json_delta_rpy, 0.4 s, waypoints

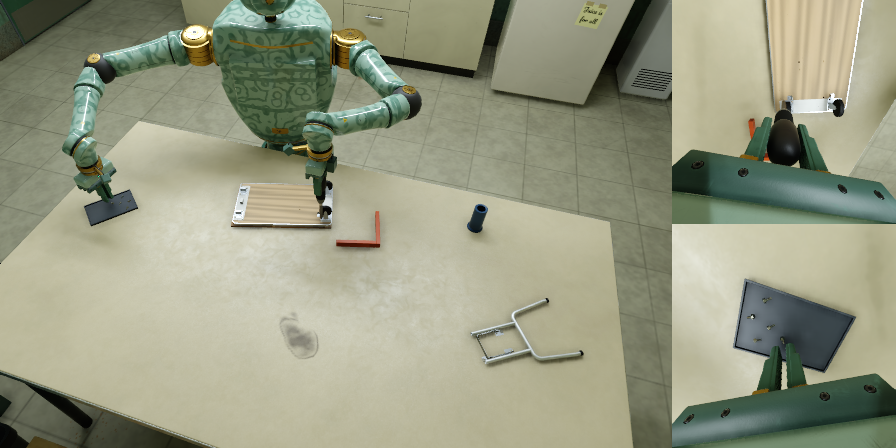R 483 -522 791, 0 0 -100, 90 -43 0, 8. L 536 169 919, 0 -1 -100, -97 26 0, 34. Base. Camera 1477 246 1854, -65 -2 -76, -4 100 1

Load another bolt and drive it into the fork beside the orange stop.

{"right": {"position": {"x": 0.2, "y": -0.4, "z": -15.8}, "rotation": {"roll": 0.0, "pitch": 0.0, "yaw": -0.4}, "grip": 0.08}, "left": {"position": {"x": -0.5, "y": 0.3, "z": -1.9}, "rotation": {"roll": 0.0, "pitch": 0.3, "yaw": 0.1}, "grip": 0.22}}
